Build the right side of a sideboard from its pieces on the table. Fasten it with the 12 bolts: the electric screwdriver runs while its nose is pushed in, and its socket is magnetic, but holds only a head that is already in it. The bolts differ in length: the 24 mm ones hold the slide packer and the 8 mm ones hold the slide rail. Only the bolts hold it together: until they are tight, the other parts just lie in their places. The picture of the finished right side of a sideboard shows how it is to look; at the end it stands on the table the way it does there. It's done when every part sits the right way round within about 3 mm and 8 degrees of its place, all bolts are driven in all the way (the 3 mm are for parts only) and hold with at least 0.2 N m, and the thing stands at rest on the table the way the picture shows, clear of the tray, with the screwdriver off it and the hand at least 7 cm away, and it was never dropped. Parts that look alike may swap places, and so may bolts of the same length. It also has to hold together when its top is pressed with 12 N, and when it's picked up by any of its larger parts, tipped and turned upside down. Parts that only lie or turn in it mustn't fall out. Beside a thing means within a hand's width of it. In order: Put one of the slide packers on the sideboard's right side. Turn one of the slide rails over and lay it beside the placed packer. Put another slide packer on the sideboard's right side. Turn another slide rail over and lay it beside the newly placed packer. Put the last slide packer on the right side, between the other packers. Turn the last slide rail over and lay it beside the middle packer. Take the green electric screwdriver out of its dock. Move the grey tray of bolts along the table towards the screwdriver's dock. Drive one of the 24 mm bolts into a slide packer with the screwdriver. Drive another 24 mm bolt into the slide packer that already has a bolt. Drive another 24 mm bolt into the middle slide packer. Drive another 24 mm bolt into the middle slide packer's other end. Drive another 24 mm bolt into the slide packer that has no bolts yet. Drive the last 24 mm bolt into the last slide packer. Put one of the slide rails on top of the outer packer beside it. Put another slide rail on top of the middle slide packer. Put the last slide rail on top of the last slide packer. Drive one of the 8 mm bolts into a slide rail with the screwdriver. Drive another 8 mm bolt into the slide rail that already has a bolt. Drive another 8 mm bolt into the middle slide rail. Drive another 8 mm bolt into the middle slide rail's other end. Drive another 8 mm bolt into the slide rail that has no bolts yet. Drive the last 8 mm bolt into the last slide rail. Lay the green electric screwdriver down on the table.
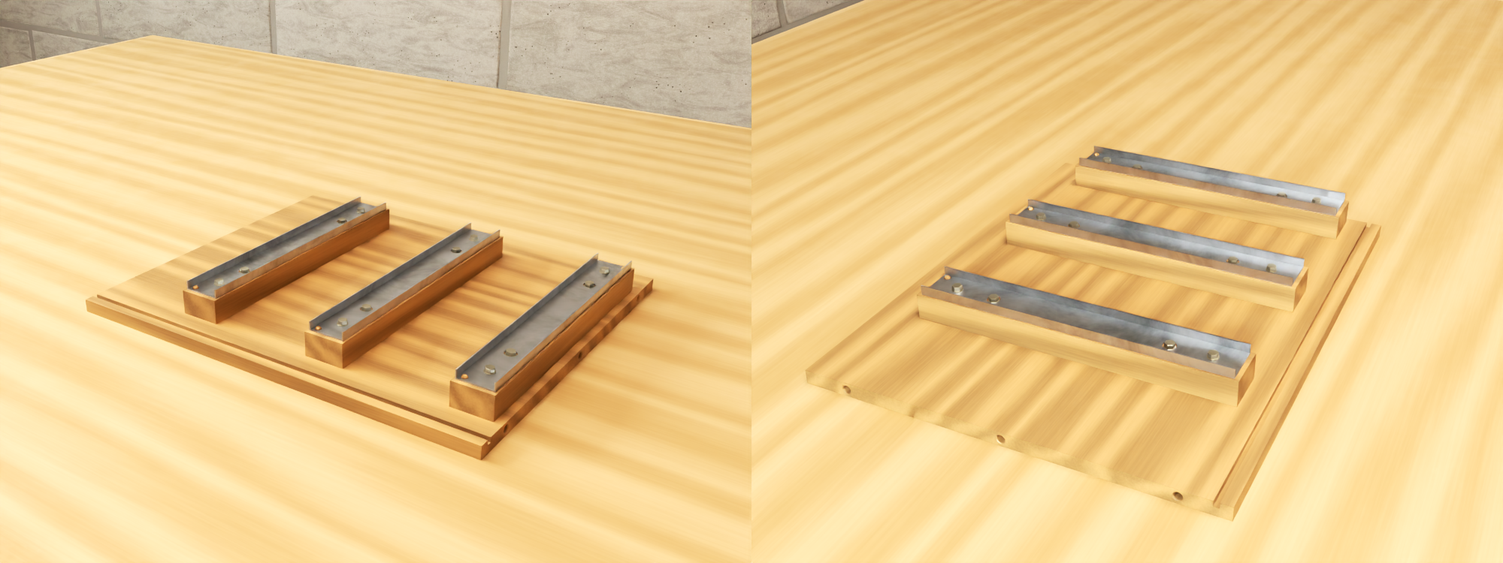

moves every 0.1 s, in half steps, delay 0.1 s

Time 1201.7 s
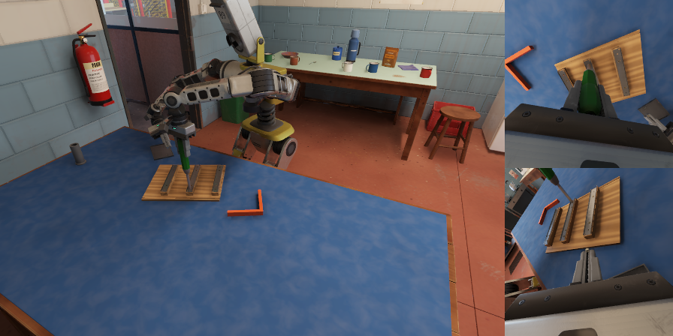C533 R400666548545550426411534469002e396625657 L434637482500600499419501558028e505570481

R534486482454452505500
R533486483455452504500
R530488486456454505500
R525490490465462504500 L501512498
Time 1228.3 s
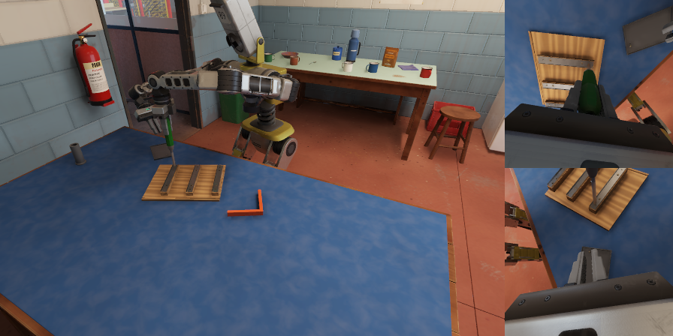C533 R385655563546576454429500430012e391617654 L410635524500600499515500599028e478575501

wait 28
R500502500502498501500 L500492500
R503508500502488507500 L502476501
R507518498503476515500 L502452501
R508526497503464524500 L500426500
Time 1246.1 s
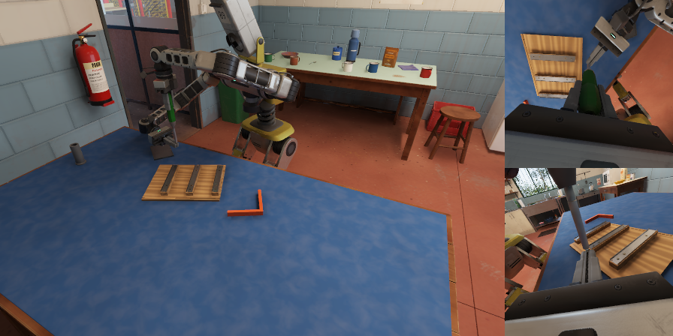C533 R411661543580519443442500419002e399642638 L410616543500600499519501598028e475564513

L497502497
R500498500 L500500497
L506500500
L505500504
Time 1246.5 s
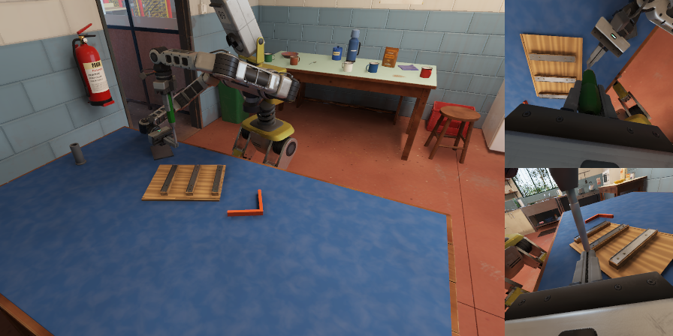C533 R411661543580519443442500419002e399642638 L410617543501600500519500598028e475565513

L499500507
L495500503
L495500496
L500500494
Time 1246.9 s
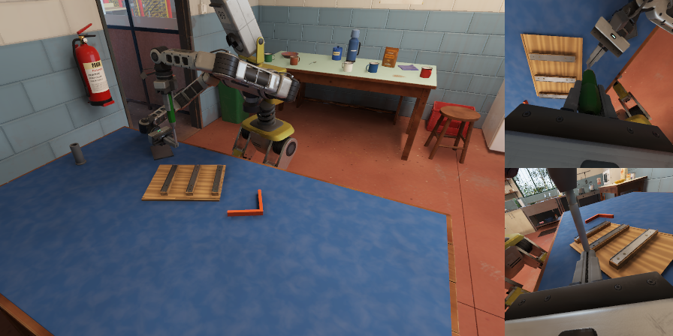C533 R411661543580519443442500418002e399642638 L410616544500600499519501598028e475565513

L507500495
L506500502
L502500507
L498502506498492499500
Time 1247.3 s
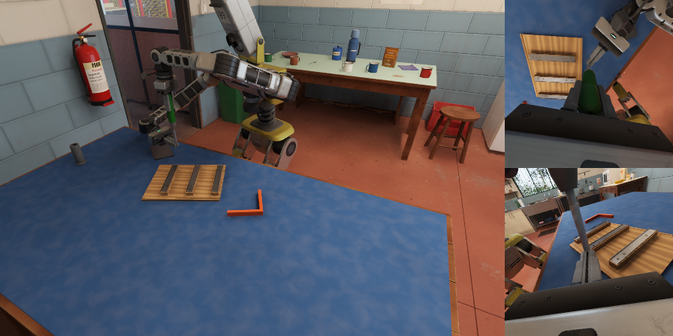C533 R411661543580519443442500418002e399642638 L410616543500600500519500598028e475565512

L497502500501476498500
L500502497503464500500
L501502498502462501500
L500502500500462500500
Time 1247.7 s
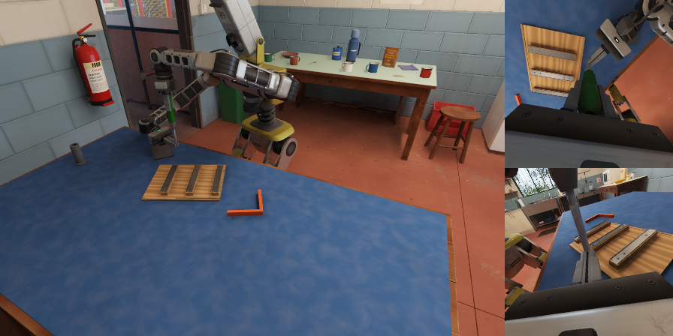C533 R411661543580519443442500418002e399642638 L410617543500600499503501600028e475564513

L500502500500462500500
L500502500500464500500
L501500498500464500500
L500500500500462500500
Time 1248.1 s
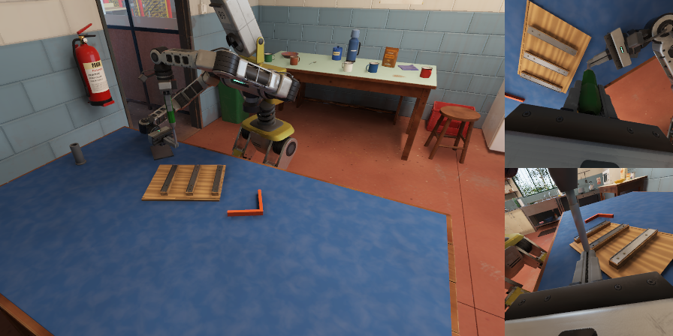C533 R411661543580519443442500419002e399642638 L410617543500600499475501597028e475563513

L500502500500462500500
L500502500500464500500
L500500500500464500500
L500500500500462500500
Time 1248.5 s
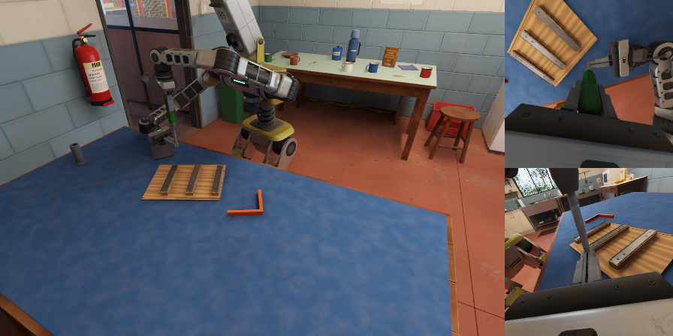C533 R411661543580519443442500419001e399642638 L410617543500600499449501586028e476562514

L500500500500462500500
L500498500500462500500
L502498501500464500500e505488507
L503498500500474500500
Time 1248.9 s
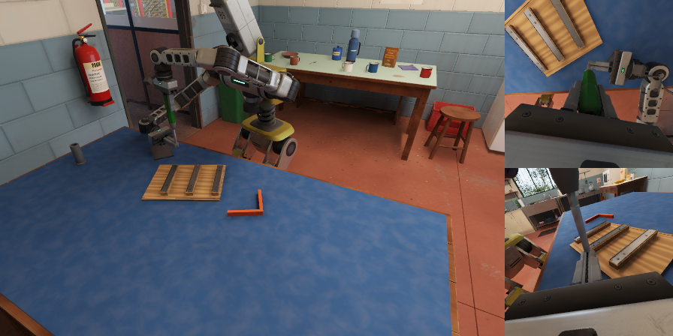C533 R411661543580519443442500418002e399642638 L410617543500600499426501567028e476561515

L500500500500488500500
hold
L500500500
hold
